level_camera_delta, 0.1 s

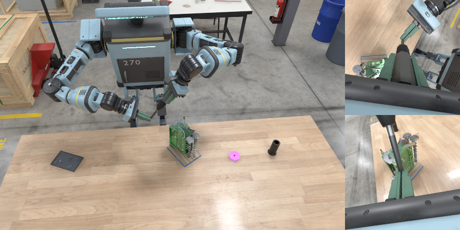R -122 931 871, 86 50 -7, -9 0 -100, 2. L -29 786 863, -49 87 5, -35 -25 90, 31. Base. Camera 1191, 0 72 69, 100 0 0

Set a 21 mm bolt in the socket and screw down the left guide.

R500500500500500500514 L499500500500500501469
